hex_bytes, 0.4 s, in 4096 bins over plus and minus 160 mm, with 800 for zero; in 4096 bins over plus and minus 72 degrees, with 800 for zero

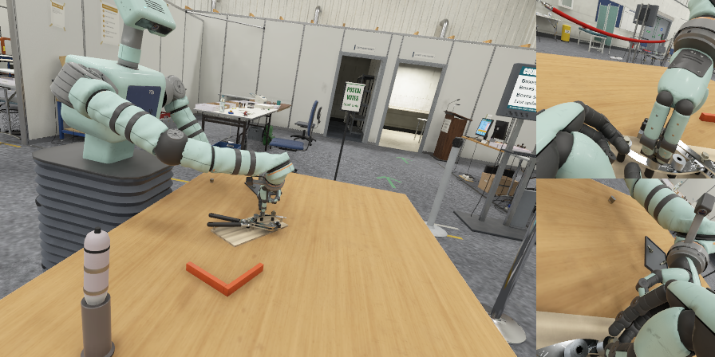R 38 398 925, 0 100 1, -10 -1 99, 5, tips 13 31 104, 20 48 105, 6 48 105. L 43 395 974, -39 50 -77, -89 0 46, 5, tips 15 -27 90, 15 -52 92, 5 -36 62. Base. Camera 449, 4 30 95, 99 -14 0

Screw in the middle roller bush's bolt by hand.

80F7FE80180C803B92FF180D8267F78018077F48008017F3804801804800800800F27800800800800800800800800800800800800
